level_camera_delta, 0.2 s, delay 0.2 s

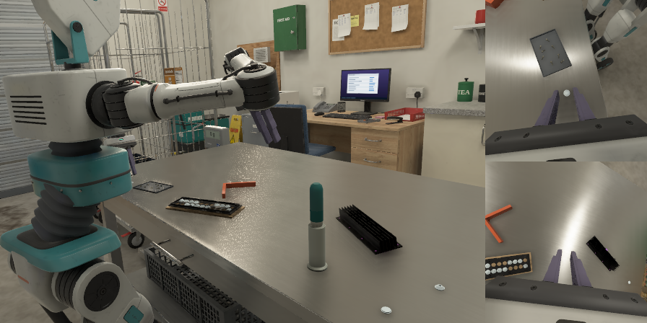R 79 220 1139, 36 92 12, 73 -20 -65, 22. L -528 427 1589, 26 91 -33, -78 0 -63, 36. Base. Camera 472, -1 25 97, 100 6 0

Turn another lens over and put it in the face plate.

R500500500 L501502498500500500500 B500500500
